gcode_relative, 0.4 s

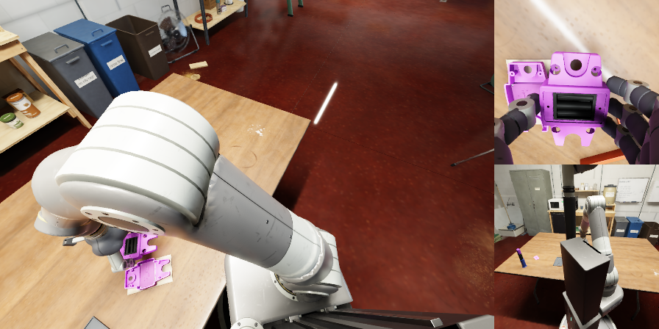R 236 482 94, 0 0 -100, 100 3 0, 79, tips 0 -54 176, 30 45 178, 0 48 178, -30 45 178. Base. Camera 10 143 779, 56 -11 -82, -19 -98 0

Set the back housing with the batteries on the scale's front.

G91 G1 X-3.1 Y2.8 Z0.2 A-0.3 B-0.2 C0.6 S64.0
